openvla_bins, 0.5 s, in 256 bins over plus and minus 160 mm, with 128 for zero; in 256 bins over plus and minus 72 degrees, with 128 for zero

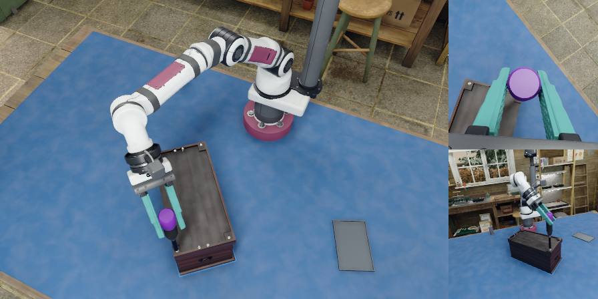R -110 157 796, 27 91 32, -90 35 -24, 35. Camera 1068, 0 -57 -82

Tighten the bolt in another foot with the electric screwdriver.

129 130 132 128 128 128 78
